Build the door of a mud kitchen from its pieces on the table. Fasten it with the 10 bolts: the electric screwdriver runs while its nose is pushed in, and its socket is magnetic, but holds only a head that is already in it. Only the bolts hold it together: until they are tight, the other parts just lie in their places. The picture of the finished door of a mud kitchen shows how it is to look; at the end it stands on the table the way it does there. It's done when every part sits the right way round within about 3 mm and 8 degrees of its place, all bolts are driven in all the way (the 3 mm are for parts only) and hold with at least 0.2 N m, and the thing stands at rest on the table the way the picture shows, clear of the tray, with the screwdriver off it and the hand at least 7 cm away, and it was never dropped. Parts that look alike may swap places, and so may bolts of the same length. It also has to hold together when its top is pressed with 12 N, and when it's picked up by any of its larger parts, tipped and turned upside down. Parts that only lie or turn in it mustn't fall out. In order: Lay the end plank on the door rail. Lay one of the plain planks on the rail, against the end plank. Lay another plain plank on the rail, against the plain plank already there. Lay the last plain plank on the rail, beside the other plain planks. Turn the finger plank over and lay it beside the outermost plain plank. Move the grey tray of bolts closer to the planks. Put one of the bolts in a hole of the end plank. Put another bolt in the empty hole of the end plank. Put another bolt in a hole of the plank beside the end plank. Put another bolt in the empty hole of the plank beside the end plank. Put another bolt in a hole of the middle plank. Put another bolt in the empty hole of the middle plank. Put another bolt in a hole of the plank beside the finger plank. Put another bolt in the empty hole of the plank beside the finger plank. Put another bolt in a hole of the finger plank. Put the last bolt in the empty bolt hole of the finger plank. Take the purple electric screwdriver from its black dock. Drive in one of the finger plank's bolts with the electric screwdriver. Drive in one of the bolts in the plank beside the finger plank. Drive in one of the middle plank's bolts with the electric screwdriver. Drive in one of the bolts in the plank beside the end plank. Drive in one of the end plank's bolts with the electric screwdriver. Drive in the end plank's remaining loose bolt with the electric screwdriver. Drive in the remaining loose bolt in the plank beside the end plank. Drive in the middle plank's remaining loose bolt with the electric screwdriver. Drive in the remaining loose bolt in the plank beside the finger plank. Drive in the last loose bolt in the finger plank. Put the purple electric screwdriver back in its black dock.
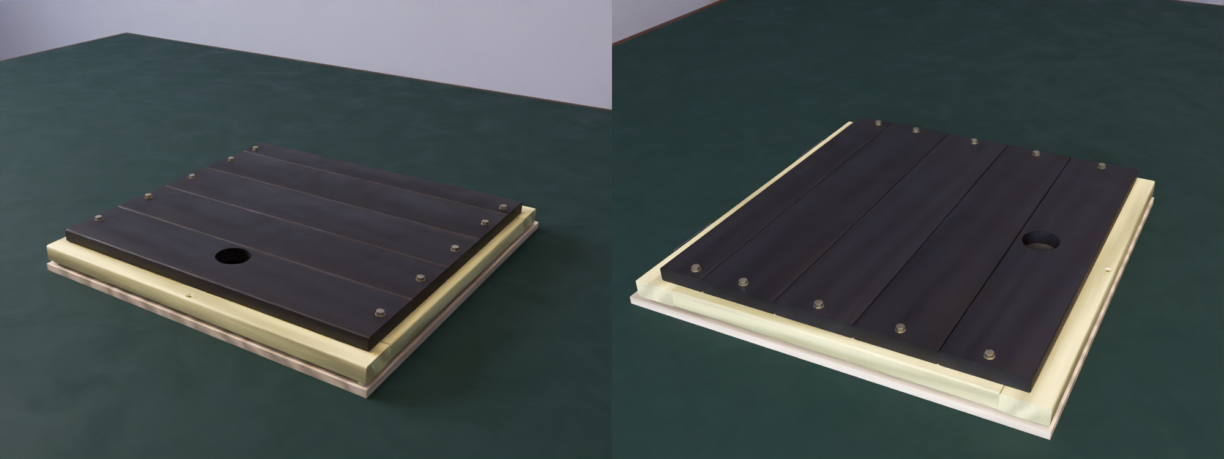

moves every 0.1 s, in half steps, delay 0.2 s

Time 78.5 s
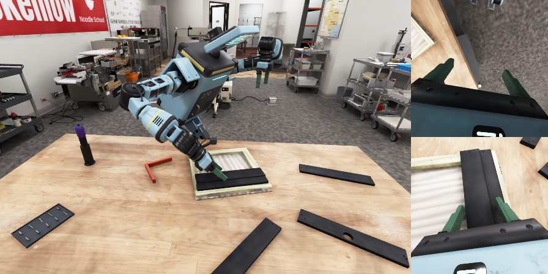C528 R518641427572570500517482403071e422570467 L580578548500600500557500582110e613551612

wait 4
R500500497
R501500494
R501500494
R502500496
R500500497
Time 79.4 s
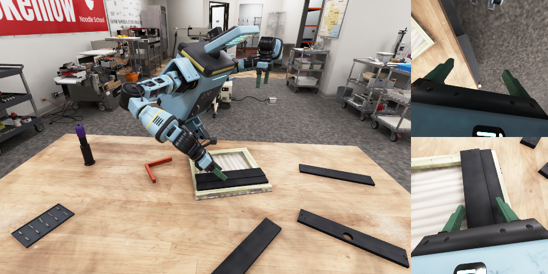C528 R518641427572570500517482403071e422570467 L580578548500600500557500582110e613551612

R498500497
hold
R498500497
R498500497
hold
